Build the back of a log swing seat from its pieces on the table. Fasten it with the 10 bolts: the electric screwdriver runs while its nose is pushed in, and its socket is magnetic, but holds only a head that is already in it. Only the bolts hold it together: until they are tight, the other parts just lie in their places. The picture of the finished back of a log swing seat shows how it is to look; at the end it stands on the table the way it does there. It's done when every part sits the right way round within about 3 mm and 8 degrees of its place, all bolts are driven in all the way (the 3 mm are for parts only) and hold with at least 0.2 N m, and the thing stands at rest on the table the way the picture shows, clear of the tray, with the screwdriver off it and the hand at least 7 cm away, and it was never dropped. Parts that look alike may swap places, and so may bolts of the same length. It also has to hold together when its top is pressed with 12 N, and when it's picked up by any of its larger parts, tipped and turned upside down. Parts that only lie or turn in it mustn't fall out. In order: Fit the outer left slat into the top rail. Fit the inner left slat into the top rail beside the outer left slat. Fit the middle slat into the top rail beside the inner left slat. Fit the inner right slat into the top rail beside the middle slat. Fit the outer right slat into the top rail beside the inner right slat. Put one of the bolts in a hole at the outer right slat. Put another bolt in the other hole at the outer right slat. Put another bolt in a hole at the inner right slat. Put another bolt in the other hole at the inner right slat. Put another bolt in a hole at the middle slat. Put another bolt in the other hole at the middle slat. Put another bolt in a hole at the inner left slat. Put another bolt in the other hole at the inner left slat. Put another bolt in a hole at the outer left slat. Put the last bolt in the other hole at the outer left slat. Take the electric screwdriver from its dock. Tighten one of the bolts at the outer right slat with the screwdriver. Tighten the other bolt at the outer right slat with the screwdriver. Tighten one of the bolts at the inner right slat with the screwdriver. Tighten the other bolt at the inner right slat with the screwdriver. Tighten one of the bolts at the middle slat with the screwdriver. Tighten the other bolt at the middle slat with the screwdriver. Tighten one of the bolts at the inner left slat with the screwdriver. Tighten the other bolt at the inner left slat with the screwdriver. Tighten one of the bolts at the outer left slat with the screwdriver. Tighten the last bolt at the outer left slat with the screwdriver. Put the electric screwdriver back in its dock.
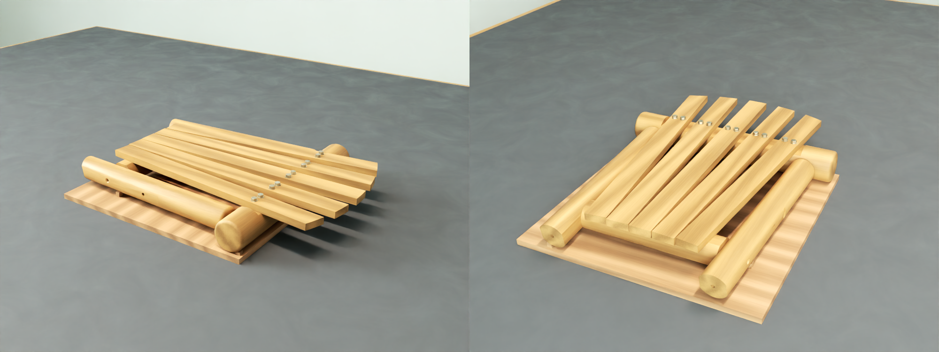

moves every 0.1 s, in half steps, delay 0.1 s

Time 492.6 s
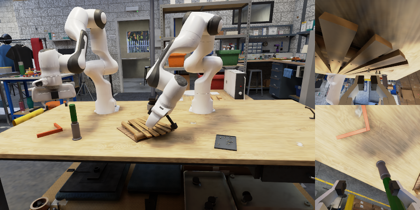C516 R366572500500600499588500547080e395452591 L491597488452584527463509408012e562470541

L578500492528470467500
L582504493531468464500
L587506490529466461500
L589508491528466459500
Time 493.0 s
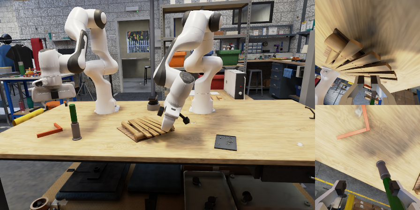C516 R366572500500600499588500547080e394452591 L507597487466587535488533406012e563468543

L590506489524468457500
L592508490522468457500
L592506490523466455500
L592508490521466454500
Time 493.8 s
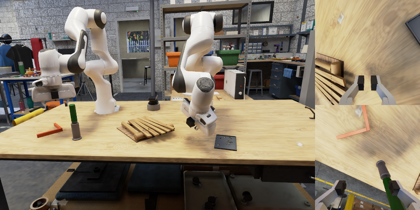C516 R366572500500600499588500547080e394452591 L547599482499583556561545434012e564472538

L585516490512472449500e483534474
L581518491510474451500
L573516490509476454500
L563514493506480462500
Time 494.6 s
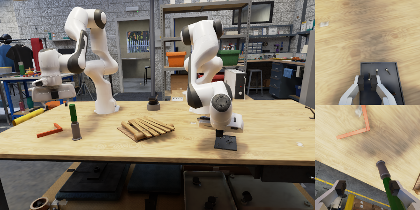C516 R366572500500600499588500547080e394452591 L576604479524569568594501466012e560484529

L503500499
hold
L500500500
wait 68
L500502500
L498508499
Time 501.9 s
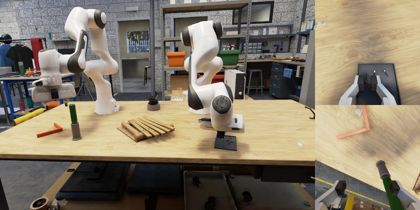C516 R366572500500600499588500547080e395452591 L577604479525568569594500466012e560485529

L496514499501502498500
L497522497
L497524497500502500500
L499522497
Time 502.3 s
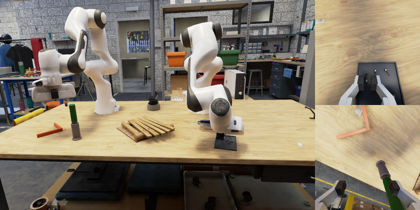C516 R366572500500600499588500547080e395452591 L576607479526568569594499465012e559487527

L497516497
L498510499
hold
hold
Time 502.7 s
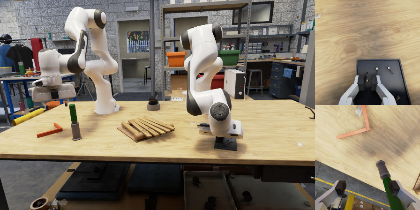C516 R366572500500600499588500547080e395452591 L576611478526568569594500465012e559489526

L502500501500500500488
hold
hold
hold
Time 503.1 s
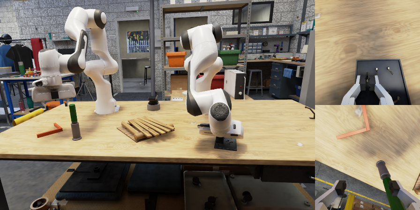C516 R366572500500600499588500547080e395452591 L576611478526568569594500465006e559489526

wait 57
L500498500
L498492499
L496486501499502502500
L491478501500504506500
L482474503498506512500
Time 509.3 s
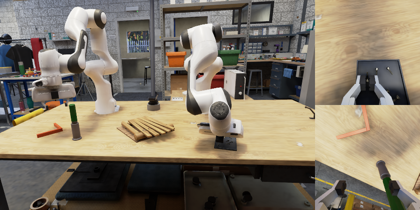C516 R366572500500600499588500547080e395452591 L576610478526568568593500464006e559488527

L470468503498510520500
L452468505496516530500
L437472507496520539500
L425478509494524544500
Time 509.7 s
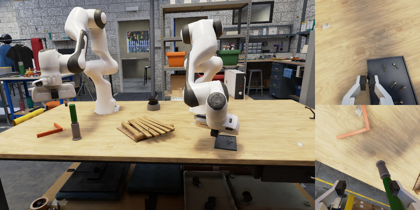C516 R366572500500600499588500547080e395452591 L569603479521573565589513457006e560481531

L418482511491526548500
L414486512490528551500
L416488513488530551500
L418490513486530548500
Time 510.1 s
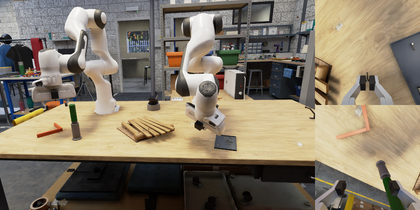C516 R366572500500600499588500547080e395452591 L552599482507581558569539438006e563474537

L416492513483530547500
L416494513483532547500
L414492512481532546500
L413490510479532546500e496486518
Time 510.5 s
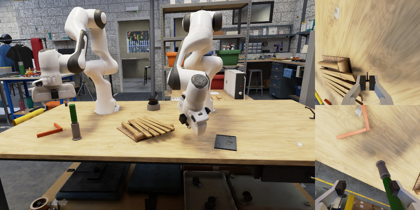C516 R366572500500600499588500547080e395452591 L534598484490587549535549420006e564469541

L411490509475532544500
L411494509474532542500
L412494511474532542500
L413494514472532539500
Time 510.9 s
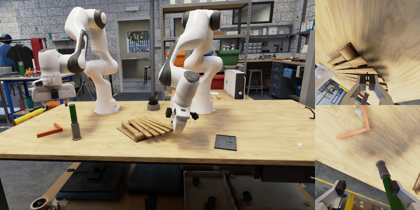C516 R366572500500600499588500547080e395452591 L515596486473588538498539408006e563467544

L418494513471532537500
L425494511472528533500
L438494509476522528500
L451494507482516522500
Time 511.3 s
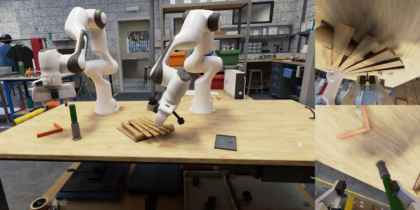C516 R366572500500600499588500547080e395452591 L497594489457586529467515407006e563467544

L469496505489512515500
L483498501492508510500
hold
L497500501
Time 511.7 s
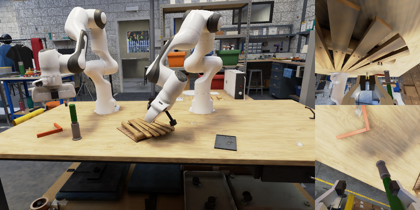C516 R366572500500600499588500547080e395452591 L489593490449583525457501410006e563468543

hold
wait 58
L500504500
L500508500
L500516500
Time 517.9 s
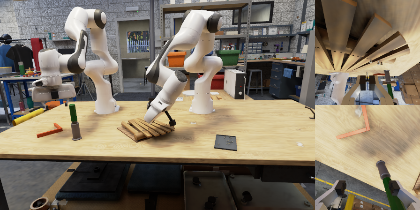C516 R366572500500600499588500547080e395452591 L489593490449582525457500410006e563468543

L500522500
L500526500
L500522500
L500518500
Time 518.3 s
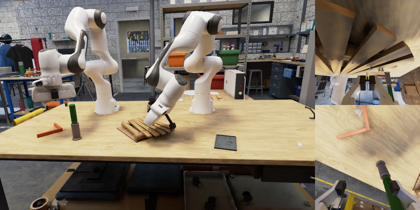C516 R366572500500600499588500547080e395452591 L489598490449582525457500410006e563471540

L500512500
L500506500
L500504500
hold
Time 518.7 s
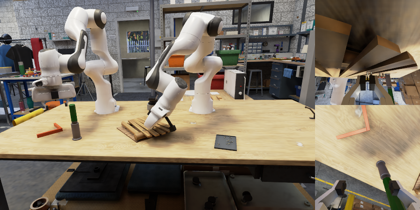C516 R366572500500600499588500547080e395452591 L489601490449582525457500410006e563472539

hold
L498500499
hold
L501500498
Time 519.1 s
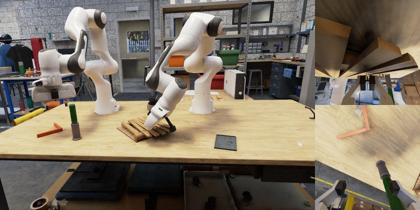C516 R366572500500600499588500547080e395452591 L489601490449582525457500410006e562473538

hold
hold
L502502501
hold
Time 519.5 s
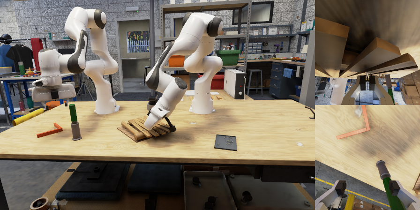C516 R366572500500600499588500547080e395452591 L489601490449582525457500410006e562473538

hold
hold
L500502500
hold
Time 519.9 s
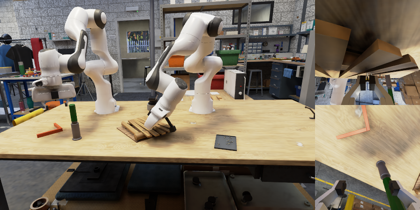C516 R366572500500600499588500547080e395452591 L489601490449582525457500410006e563473538

hold
hold
hold
hold
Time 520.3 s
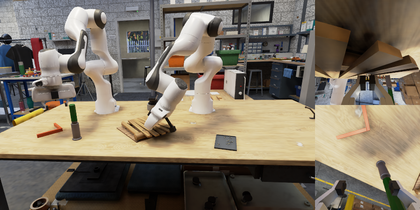C516 R366572500500600499588500547080e395452591 L489601490449582525457500410006e562473538

hold
hold
hold
hold
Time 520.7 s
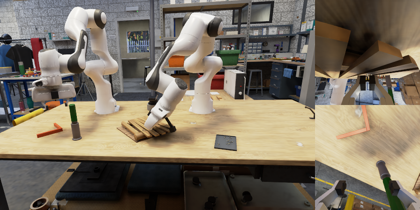C516 R366572500500600499588500547080e395452591 L489601490449582525457500410006e562473538

hold
hold
hold
hold
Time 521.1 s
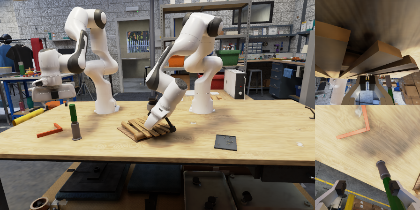C516 R366572500500600499588500547080e395452591 L489601490449582525457500410006e562473538

hold
hold
hold
hold
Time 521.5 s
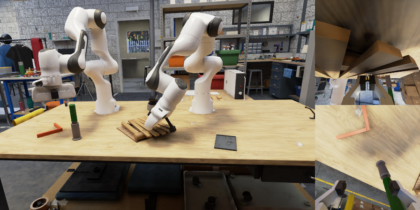C516 R366572500500600499588500547080e395452591 L489601490449582525457500410006e562473538

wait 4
L500500500500500500515
L500500500500500500506
hold
hold
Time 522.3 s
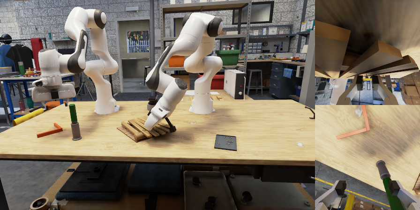C516 R366572500500600499588500547080e395452591 L489601490449582525457500410012e562473538

hold
hold
hold
hold
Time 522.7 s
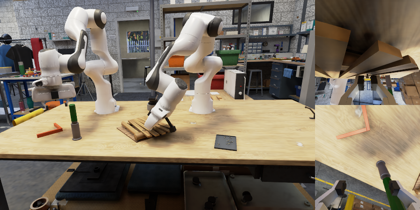C516 R366572500500600499588500547080e395452591 L489601490449582525457500410012e562473538

hold
hold
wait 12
L500496500
L500492500
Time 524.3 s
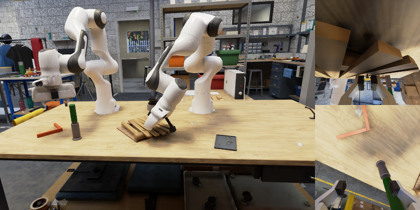C516 R366572500500600499588500547080e395452591 L489601490449582525457500410012e562473538

L502486501501496498500
L506482500503492499500
L511480497506484496500
L518482495509474492500
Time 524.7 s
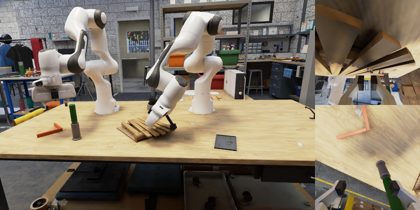C516 R366572500500600499588500547080e395452591 L490598490449583523461502408012e563471540

L526488498511464491500
L535494495514456488500
L540498494519448487500
L540502494519444487500
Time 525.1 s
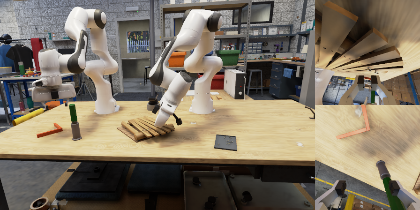C516 R366572500500600499588500547080e395452591 L496596489450585517490513401012e563467544

L542504495518444489500
L543504497518444491500
L546502496518442491500
L546502494519442494500
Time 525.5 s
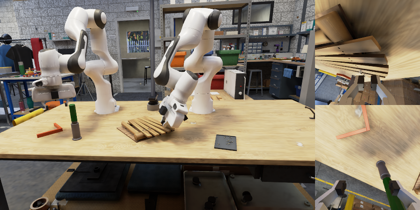C516 R366572500500600499588500547080e395452591 L506596488451587507534527410012e564464548

L544502493518442495500
L544504493516442497500
L542504495516442497500
L542504493517442499500
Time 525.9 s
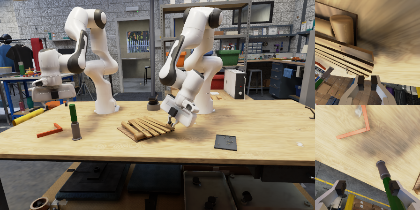C516 R366572500500600499588500547080e395452591 L515597487453588497570535438012e565463550

L542502493516442501500
L544502493516442503500
L544502493515442505500
L544504495517440507500
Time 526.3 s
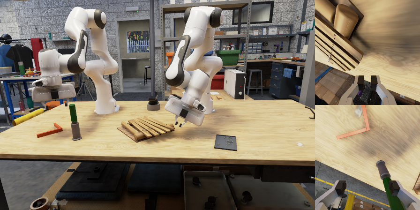C516 R366572500500600499588500547080e395452591 L525597485455588487588542479012e566462551

L544504495517442507500
L544504495516442509500
L544506495513442511500
L544506495513442513500
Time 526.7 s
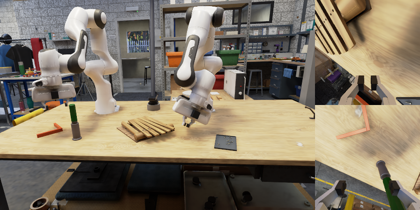C516 R366572500500600499588500547080e395452591 L534598484457587477584548525012e569462551

L544504493514442515500
L544504493514444515500
L544504493513444517500
L544504495513444519500
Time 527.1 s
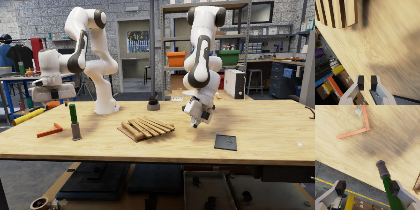C516 R366572500500600499588500547080e394452591 L544599483460585467559552562012e571462550

L544504495512444521500
L544504495513444523500
L544504495513446525500
L544504495511446525500
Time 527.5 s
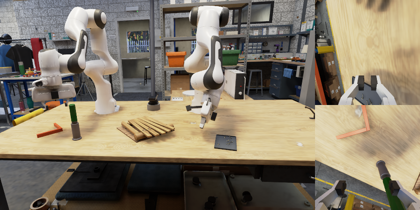C516 R366572500500600499588500547080e395452591 L553600482462582458517551585012e575462550

L544504495510446526500
L542504495510446528500
L544506495509448530500
L544506495509450530500
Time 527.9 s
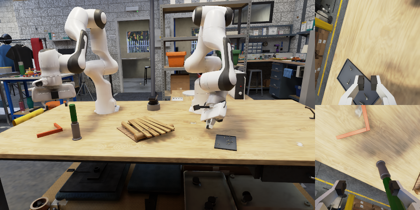C516 R366572500500600499588500547080e395452591 L562601481464578449471542586012e579462550

L544508495508450532500
L542508495508450534500
L544510495508450534500
L542508495508454534500
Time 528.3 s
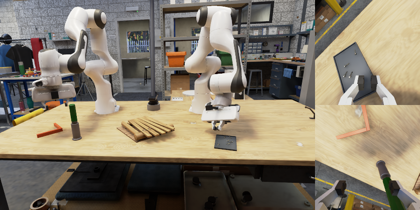C516 R366572500500600499588500547080e395452591 L572603480467573441432525569012e585463549

L537508497507460532500
L530508499504468527500
L521506499502476520500
L515504499502484513500
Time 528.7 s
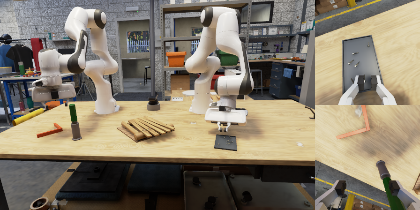C516 R366572500500600499588500547080e395452591 L579604479469569435412504547012e590464548

L509502499500492506500
hold
L500500500500500500500
hold
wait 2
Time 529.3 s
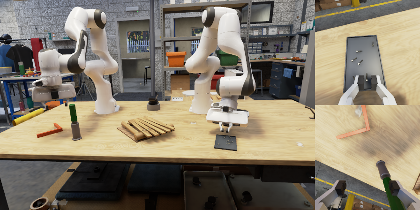C516 R366572500500600499588500547080e395452591 L581605479469568433409500542012e592464548

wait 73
L502502501
L502508501
L501514503
L499522502
L500524500
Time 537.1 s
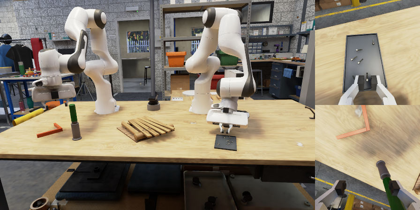C516 R366572500500600499588500547080e395452591 L581607479469568433409500542012e592465547

L500520500
L502514501
hold
L500504500
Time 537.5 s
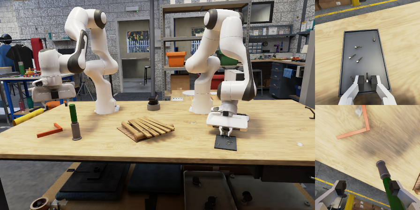C516 R366572500500600499588500548080e395452591 L581611479469568433409500542012e593468543

hold
L500500500500500500488
hold
hold
hold
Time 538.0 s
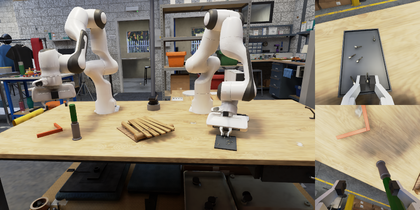C516 R366572500500600499588500547080e395452591 L581611479469568433409500542006e594468543

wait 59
L500496500
L500492500
L497484501501502498500
L495478503500508494500
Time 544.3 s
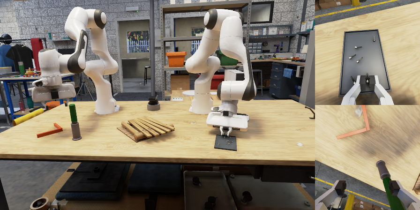C516 R366572500500600499588500547080e395452591 L581610479469568433409500542006e593468544

L489474501498516487500
L480476502497522482500
L473476504495530475500
L467480506493540468500
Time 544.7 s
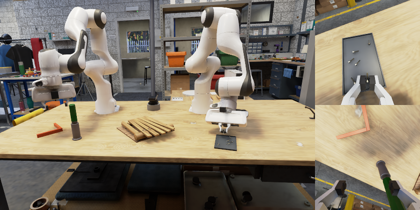C516 R366572500500600499588500547080e395452591 L579605479468570436415508551006e590464547

L463484505492546466500
L460488506492548466500
L458490505492550466500
L458492507492550468500
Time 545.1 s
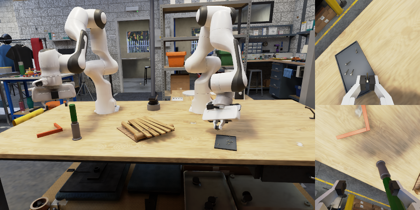C516 R366572500500600499588500548080e395452591 L571601481466574443441530575006e584462550

L460494506491552470500
L460494506491552470500
L458494505490552472500
L458492505490554474500
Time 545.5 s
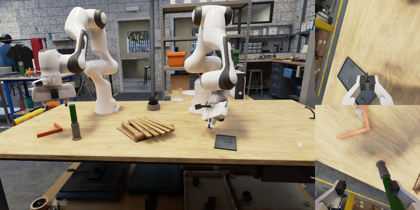C516 R366572500500600499588500547080e395452591 L562600482463579452483546587006e578461551

L460494506490554474500
L458494507489554475500e487500502
L458496507488554477500
L458496507488556479500
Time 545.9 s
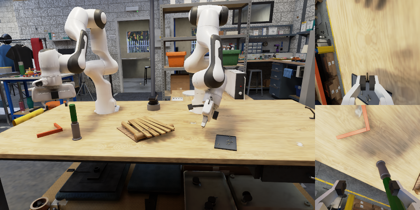C516 R366572500500600499588500547080e395452591 L553599484461583461529552581006e574460552

L456496507487556481500
L458496505487556483500
L458498505487556483500
L460498506486558485500
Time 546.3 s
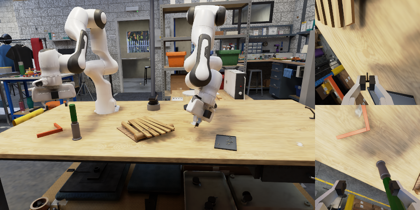C516 R366572500500600499588500548080e395452591 L544598485458586470566551555006e571460553

L460496506485558487500
L460496506485558489500
L458496507484558491500
L458496507484558491500
